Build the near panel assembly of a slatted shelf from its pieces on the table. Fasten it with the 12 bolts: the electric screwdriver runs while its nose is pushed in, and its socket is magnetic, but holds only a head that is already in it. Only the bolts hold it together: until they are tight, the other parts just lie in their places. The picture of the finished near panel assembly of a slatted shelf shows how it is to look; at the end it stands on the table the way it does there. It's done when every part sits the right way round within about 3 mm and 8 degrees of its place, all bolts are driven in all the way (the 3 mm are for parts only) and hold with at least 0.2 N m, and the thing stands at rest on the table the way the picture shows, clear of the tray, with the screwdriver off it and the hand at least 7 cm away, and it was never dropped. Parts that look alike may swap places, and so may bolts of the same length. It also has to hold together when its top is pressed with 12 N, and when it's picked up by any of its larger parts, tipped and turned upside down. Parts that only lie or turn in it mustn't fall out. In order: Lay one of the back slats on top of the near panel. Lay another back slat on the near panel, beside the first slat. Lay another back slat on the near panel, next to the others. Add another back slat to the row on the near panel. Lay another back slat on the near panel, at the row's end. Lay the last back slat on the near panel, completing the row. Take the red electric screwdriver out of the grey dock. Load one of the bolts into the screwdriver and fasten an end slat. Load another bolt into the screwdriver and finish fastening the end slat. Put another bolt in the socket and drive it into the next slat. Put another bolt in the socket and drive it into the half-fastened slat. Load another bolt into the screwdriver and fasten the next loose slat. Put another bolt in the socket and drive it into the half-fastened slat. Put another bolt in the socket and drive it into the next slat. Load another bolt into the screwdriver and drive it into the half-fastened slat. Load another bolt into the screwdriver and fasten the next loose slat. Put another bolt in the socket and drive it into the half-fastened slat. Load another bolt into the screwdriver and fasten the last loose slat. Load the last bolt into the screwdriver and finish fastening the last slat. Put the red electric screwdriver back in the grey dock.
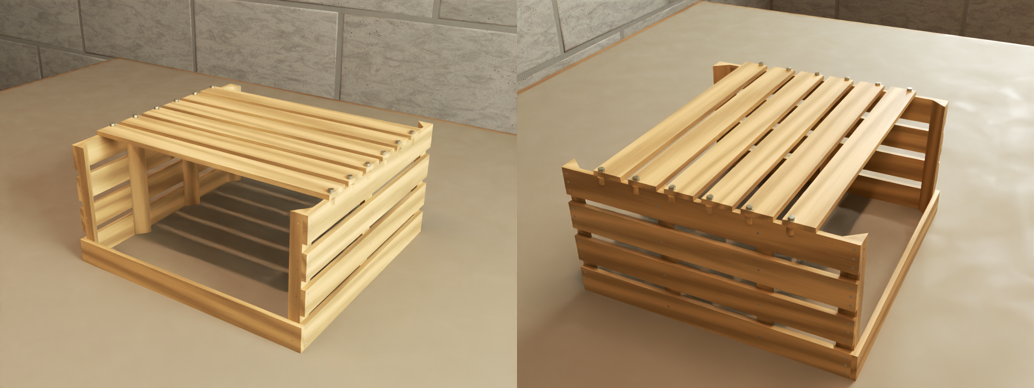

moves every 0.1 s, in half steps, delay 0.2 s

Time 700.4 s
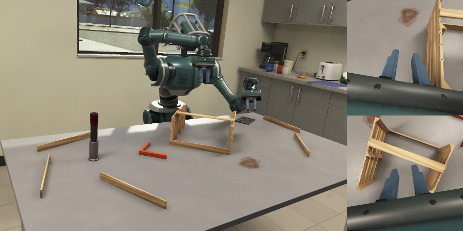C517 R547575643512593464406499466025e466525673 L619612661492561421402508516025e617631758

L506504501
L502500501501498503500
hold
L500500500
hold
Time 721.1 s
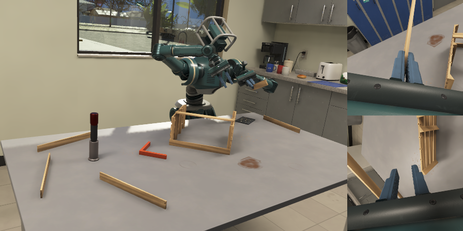C517 R586579659557579477420559504025e486544700 L619585684529527408413548487005e670586766

R585518550482486504500e559472490 L483550503496498491500e473430482
R569518544483488503500 L492532503498498495500e479462489
R553512532486490502500 L497516501
R531508518490494502500 Le495492497
R515504510496496500500 L499502502
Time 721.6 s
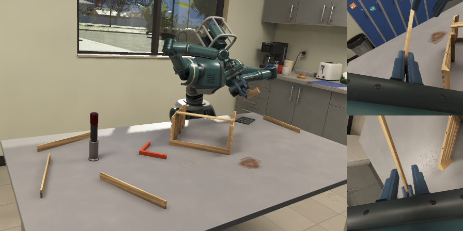C517 R606584671557577473418555485025e501537698 L614597684533521408418555483005e664570762

hold
hold
R501498498
hold
hold
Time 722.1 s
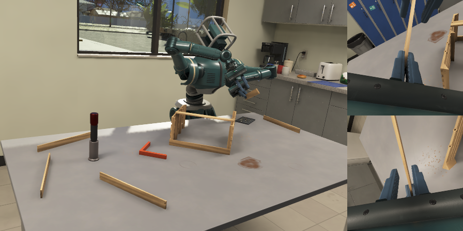C517 R608584672558577472418555483025e502536698 L614597684533522408418554484005e664569762

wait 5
R503504499
R506510496
R513520493
R516526490
R519530489
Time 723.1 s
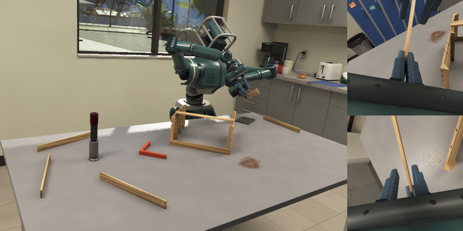C517 R609586671558577472419555482025e504536697 L614597684533522408418554484005e664569762

R518526491
R515522492
R513514493
R509510496
R505504498
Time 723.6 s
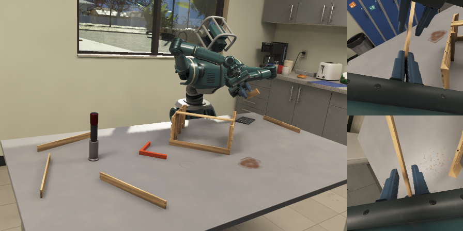C517 R614593669558577472418555483025e509537695 L614597684533522408418554484005e664569762

hold
R500500500
R500500500500500500474
hold
hold
hold
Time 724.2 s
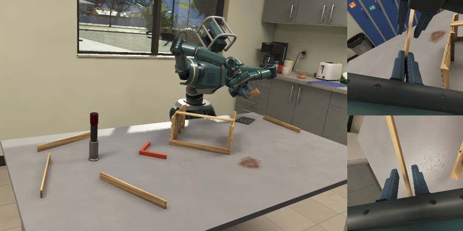C517 R614593668558577472418555483018e510537695 L614597684533522408418554484005e664569762

hold
hold
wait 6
L500500500500500500521
hold
hold
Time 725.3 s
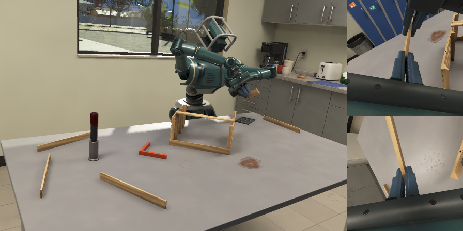C517 R614593668558577472418555483004e510537695 L614597684533522408418554484006e664569762

hold
hold
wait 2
Le498490499
Re501504498 L498498508e496478500
L493494523e492466503
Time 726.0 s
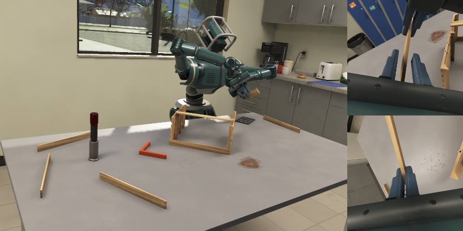C517 R614593668558577472418555483004e510536695 L614597684533522408418554484026e664568762

L490494537e489458503
R502496501500500500500 L486490545e487452504
L485492542e483458503
R500502500 L490494529e486468502
L496496516
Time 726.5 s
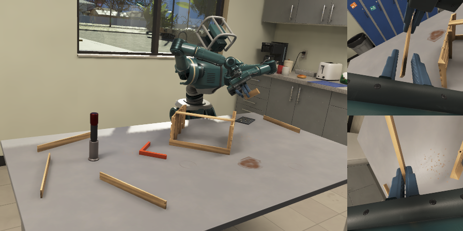C517 R614593668558577472418555483004e510537695 L612595693532521408418554484026e661557762

hold
R500500500
L500500500
hold
hold
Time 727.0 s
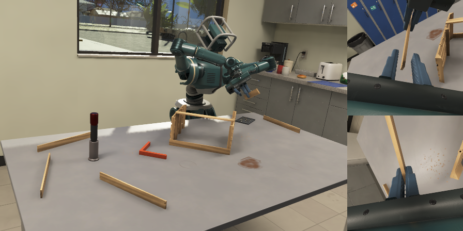C517 R614593668558577472418555483004e510537695 L611595696533522408418554484026e661555763

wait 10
R497500496498500504500
R495502493498498508500
R491502482496494516500
R485504472494490526500
R474506462492486538500
R465506453486482549500e543496499
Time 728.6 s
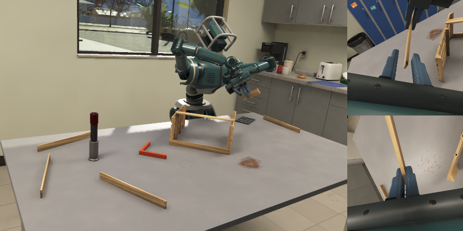C517 R613593665552581472414547479004e513536695 L611595696533522408418554484026e661555763

R456502450483480556500e541504494 Le496494500
R448496453480480557500e532520485
R439494460477480554500e517524484
R436494467476482551500e507516490
R431492472474482552500
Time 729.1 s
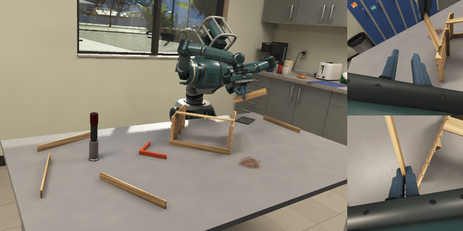C517 R602594654515592465408500460004e521539692 L611595696533522408418554484026e660555763

R427490476471480553500e496488507
R422492481469478552500
R419496483467480551500
R421500487467480548500e470502501 L496496498
R426502491467482544500 L496492495501504503500
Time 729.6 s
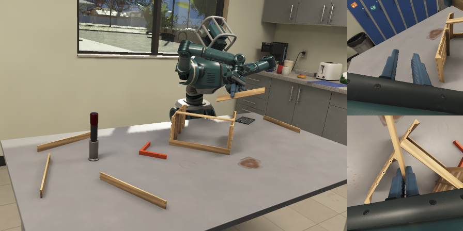C517 R583592647483579441430448451004e519537694 L611595696533522408418554484026e660555763

R423510492465482543500e466508501 L489482490503512508500
R421512496461480545500 L484472487506518514500
R421522500459480544500 L472462481511526519500
R427530508457480541500 L460458473512534524500
R436540510459482535500 L456458468515540528500
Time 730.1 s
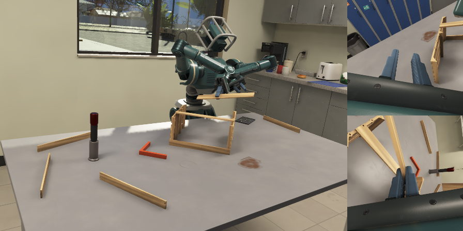C517 R562594645470543415468411467004e510538694 L608590693522527406413549494026e665553767

R448546509464484531500 L452464467518542527500e524496523
R460548504472486524500e524538474 L447474467522544527500
R467550499478490518500 L445482467525546526500
R475548492487494509500 L449488472526544524500
R488540485494498504500 L455490475523542521500
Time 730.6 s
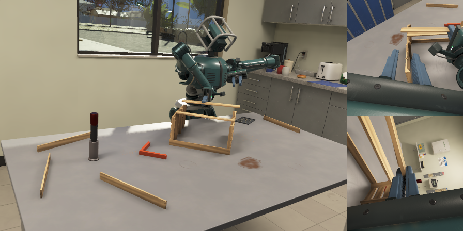C517 R547606647477505403498400495004e515546689 L595581685479543412409524534026e670552772

R494528486499500502500 L463488481521536515500
R497520492 L471490485516528513500
R499510497 L481494493512518508500
R500504500 L490500497507510504500
hold
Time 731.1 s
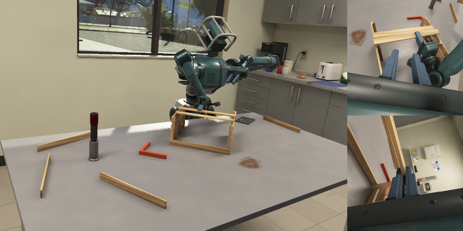C517 R544615644478500402502400500004e517551686 L586578679447552433423502563026e667555768

hold
R500500500
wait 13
R498500499
R499502497
R499504497
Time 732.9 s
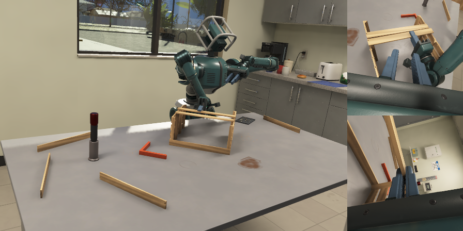C517 R544615644478500402502400500004e517551686 L585578679445553436424500565026e667556767

R498506495
R498506495
R499506497
R500506500
R500504500
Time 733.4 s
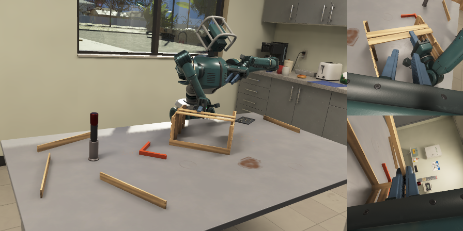C517 R544616643478500402502400500004e517552686 L585578679445553436424500565026e667556767

hold
hold
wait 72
R500500500500500500518
hold
hold
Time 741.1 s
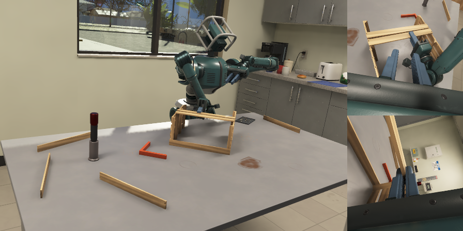C517 R544617643478500402502400500006e518553686 L585578679445553436424500565026e667556767

hold
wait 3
R501500503
R503500511
R506500523
R507500535
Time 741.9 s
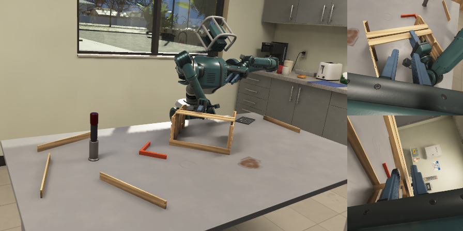C517 R544617644478500402502400500022e518553686 L585578679445553436424500565026e667556767

R509498545503502499500
R508496547509506496503
R504490536520510488500
R497484523531514480500
R492478512543518473500
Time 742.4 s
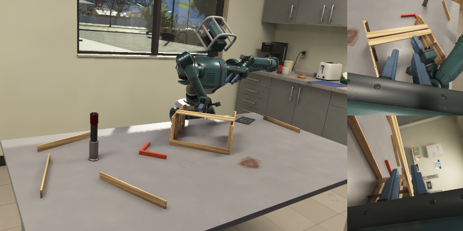C517 R546616654476505403499400495025e518552686 L585578679445553436424500565026e667556767

R489472503550524467500
R489466499553526466500
R488462496556528466500e408500539
R486462497556530466500
R483464498553530466500
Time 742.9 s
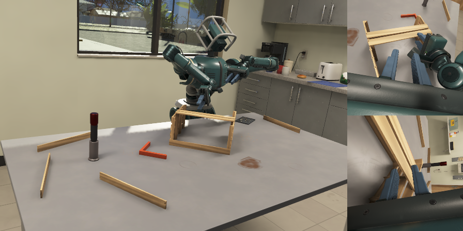C517 R544608656466552422469415458025e493546695 L585578679445553436424500565026e667556767

R484462496548532468500
R483460494545536469500
R482458491542540470500
R481456488540544471500
R482456486535548471500
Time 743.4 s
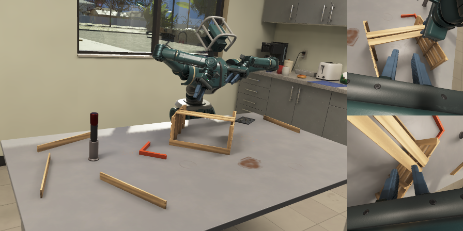C517 R539597654471589465432455442025e485547700 L585578679445553436424500565026e667556767

R481456484529554470500e505504494
R479458480523558473500
R476462477515560474500e499490506
R478466473506562476500
R477472470498562477500
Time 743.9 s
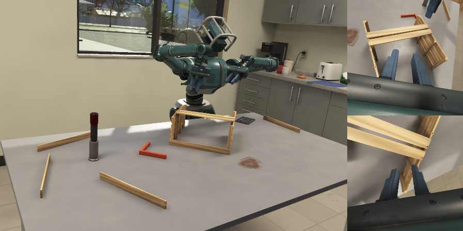C517 R534586649490599502403491476025e486546699 L585578679445553436424500565026e667556767

R476482468491562478500
R476488468484560483500
R473496469477554493500
R472510470472546506500
R469532477472536519500
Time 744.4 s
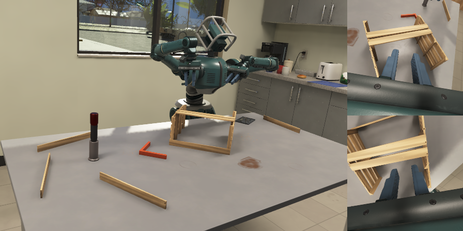C517 R527580641511599495406512532025e479548703 L585578679445553436424500565026e667556767

R471544485477528528500
R478548495485520529500e499510497
R487542503494514524500
R491528504499510515500
R496512503498504508500
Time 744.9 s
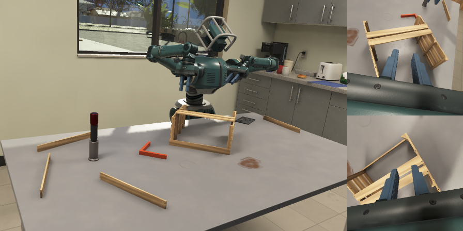C517 R520589637488596475417504555025e476551704 L585578679445553436424500565026e667557767

hold
R500502500502500501500
hold
R500500500500500500500
hold
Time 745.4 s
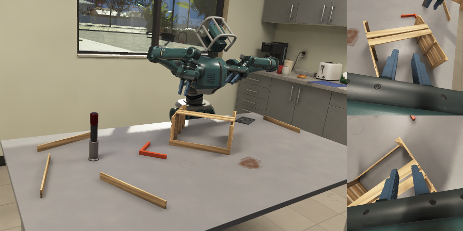C517 R520592638481595475418499558025e477550704 L585578679445553436424500565026e667556767

hold
B500498500
B500496500
B500493500
B500491500
